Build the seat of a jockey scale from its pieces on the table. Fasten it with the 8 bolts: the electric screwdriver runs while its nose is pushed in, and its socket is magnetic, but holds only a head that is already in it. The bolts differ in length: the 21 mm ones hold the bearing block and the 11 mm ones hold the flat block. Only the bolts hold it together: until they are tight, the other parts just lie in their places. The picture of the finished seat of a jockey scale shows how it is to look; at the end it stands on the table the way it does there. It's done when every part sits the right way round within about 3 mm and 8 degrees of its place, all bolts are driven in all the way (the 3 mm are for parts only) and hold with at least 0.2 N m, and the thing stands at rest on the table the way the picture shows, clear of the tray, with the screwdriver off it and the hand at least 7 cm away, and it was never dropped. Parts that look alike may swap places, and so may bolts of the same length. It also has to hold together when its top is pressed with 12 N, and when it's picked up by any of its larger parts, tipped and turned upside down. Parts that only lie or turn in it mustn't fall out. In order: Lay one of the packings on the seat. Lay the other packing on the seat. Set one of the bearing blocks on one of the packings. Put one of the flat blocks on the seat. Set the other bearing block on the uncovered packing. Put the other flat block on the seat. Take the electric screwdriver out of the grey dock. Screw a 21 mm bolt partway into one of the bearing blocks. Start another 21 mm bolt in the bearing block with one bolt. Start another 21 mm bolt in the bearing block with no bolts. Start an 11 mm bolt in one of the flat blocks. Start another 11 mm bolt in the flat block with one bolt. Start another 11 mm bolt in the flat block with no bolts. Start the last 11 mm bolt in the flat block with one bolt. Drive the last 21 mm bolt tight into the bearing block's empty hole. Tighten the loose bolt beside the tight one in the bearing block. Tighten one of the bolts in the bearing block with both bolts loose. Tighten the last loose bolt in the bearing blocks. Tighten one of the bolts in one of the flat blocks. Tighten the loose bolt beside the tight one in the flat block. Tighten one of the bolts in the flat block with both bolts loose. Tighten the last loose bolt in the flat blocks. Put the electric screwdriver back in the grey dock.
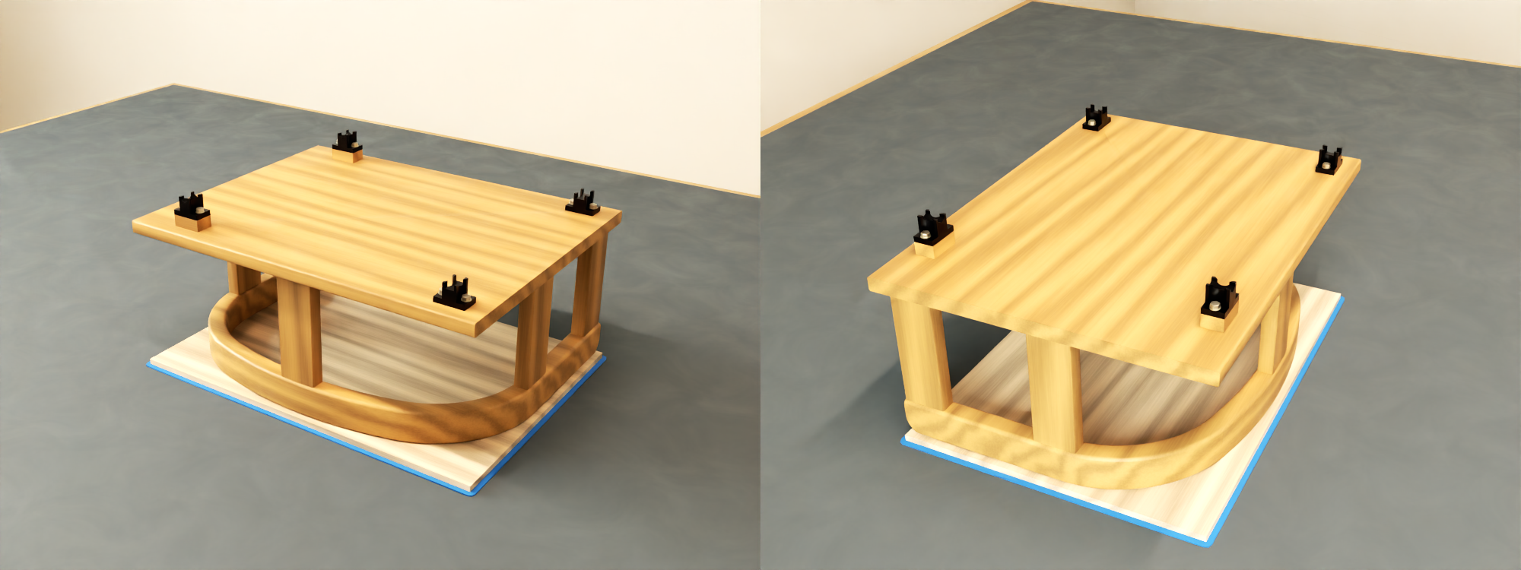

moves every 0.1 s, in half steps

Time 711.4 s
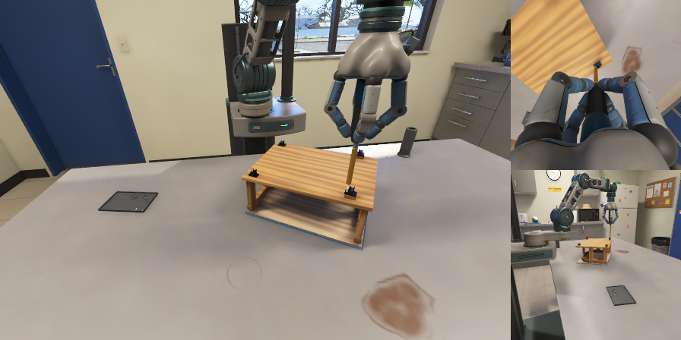C530 R544537352500600500475500403018t500482655i519500655m500518655r481500655e511470417

R501492502
hold
hold
R501498502
hold
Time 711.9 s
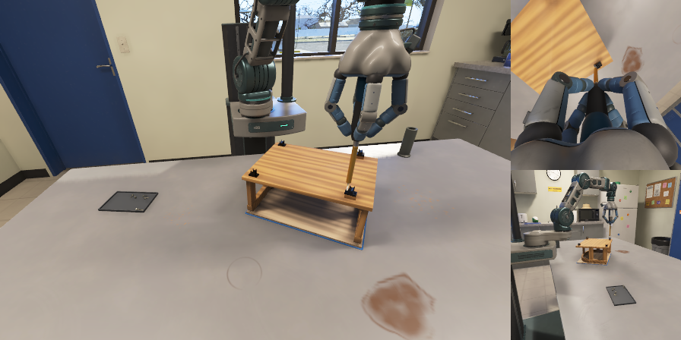C530 R544536352500600500475500403018t500482655i519500655m500518655r481500655e511470417

hold
R500500500
R498502501
R498504501
R498504501
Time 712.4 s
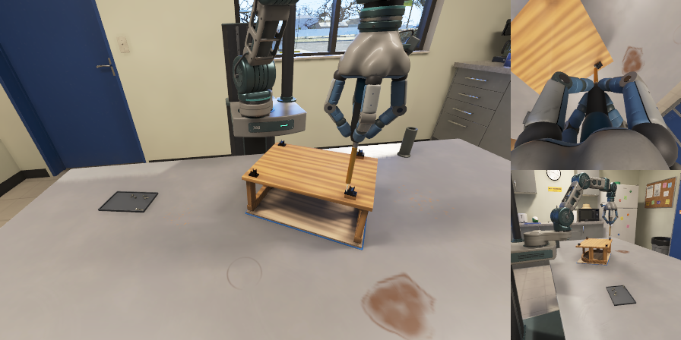C530 R544537352500600500475500403018t500482655i519500655m500518655r481500655e511470417

R500506500
R501506502
hold
hold
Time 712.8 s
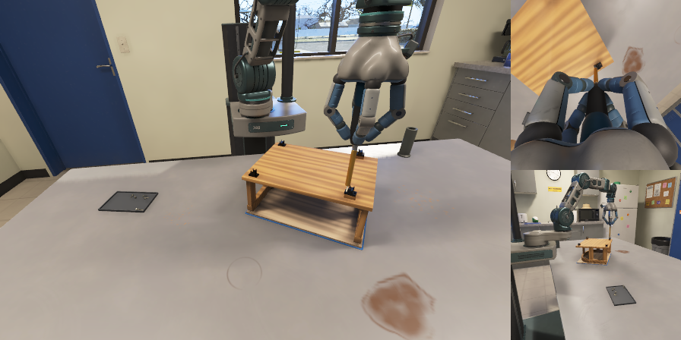C530 R544538352500600500475500403018t500482655i519500655m500518655r481500655e511470417

hold
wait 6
R500500500
R499502498
R499504496
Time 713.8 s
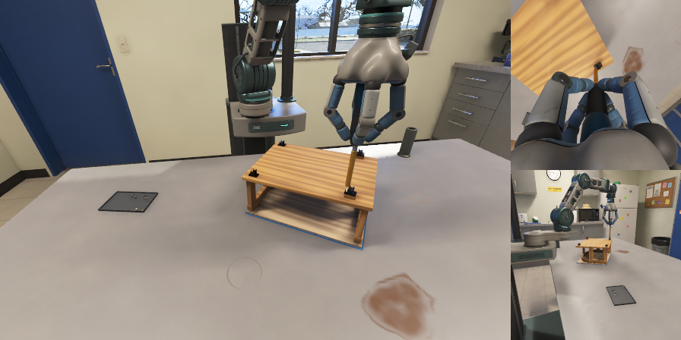C530 R544539352500600500475500403018t500482655i519500655m500518655r481500655e511470417

R499504496
R499504498
hold
hold
R500498500
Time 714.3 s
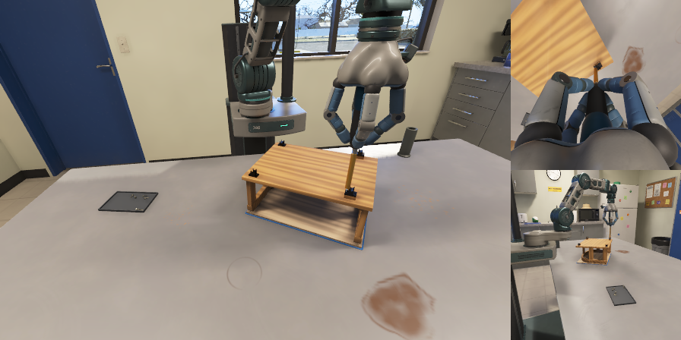C530 R544540351500600500475500403018t500482655i519500655m500518655r481500655e511470416

hold
hold
hold
R498500501
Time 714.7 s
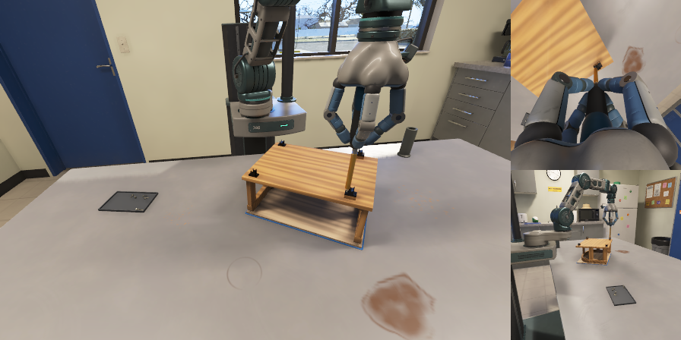C530 R544540351500600500475500403018t500482655i519500655m500518655r481500655e511470416

hold
R500500500
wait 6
R498500501
R499502502
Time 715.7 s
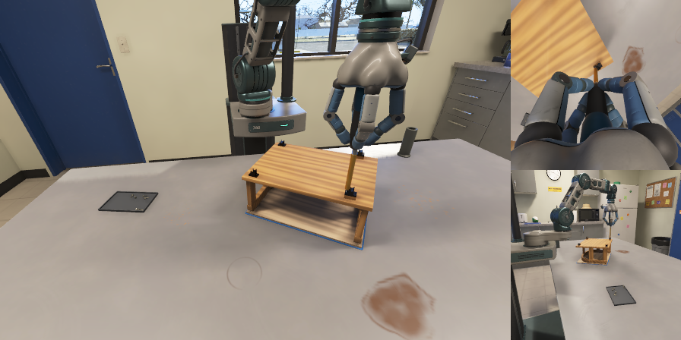C530 R544540351500600500475500403018t500482655i519500655m500518655r481500655e511470416

hold
R500502500
hold
hold
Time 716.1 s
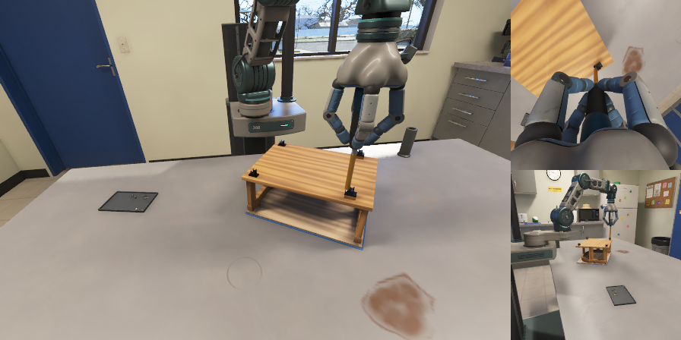C530 R544540351500600500475500403018t500482655i519500655m500518655r481500655e511470416

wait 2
R502500499
hold
R501500502
hold
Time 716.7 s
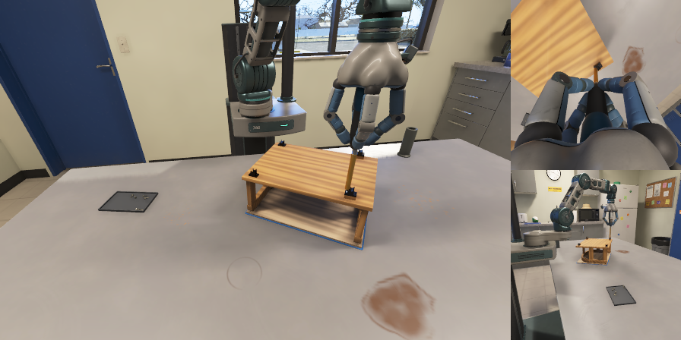C530 R544540352500600500475500403018t500482655i519500655m500518655r481500655e512470416

R497500503
R496500501
R496500499
R497500497
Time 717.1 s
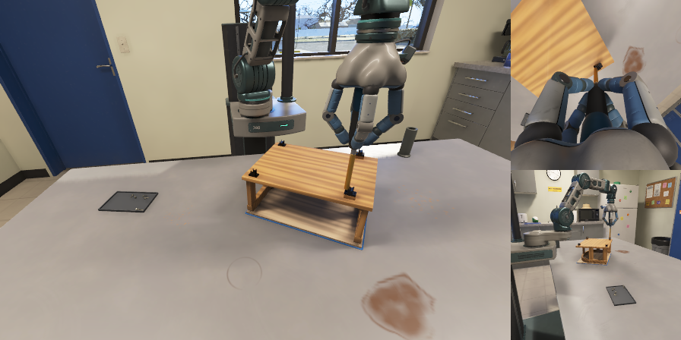C530 R543540352500600500475500403018t500482655i519500655m500518655r481500655e511470417

R501500496
hold
R504500499
hold
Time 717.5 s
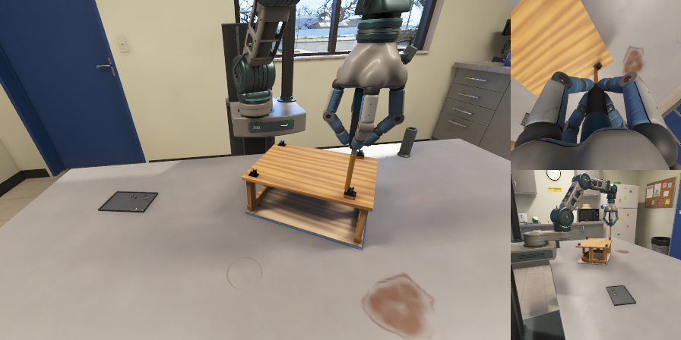C530 R544540351500600500475500403018t500482655i519500655m500518655r481500655e511470416

R503500503
R501500504
R497500503
hold
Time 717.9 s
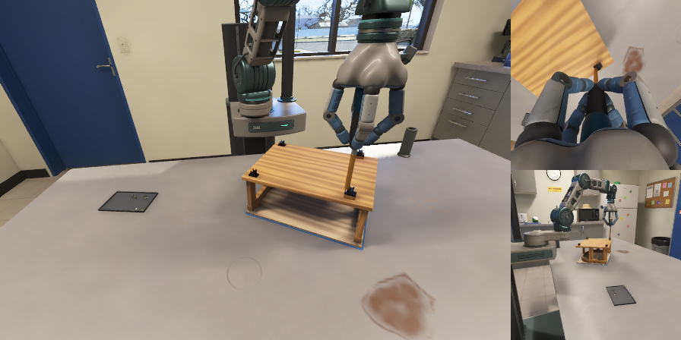C530 R543540352500600500475500403018t500482655i519500655m500518655r481500655e511470416

R496498499
R497498497t500519489
R500500494
R505500495
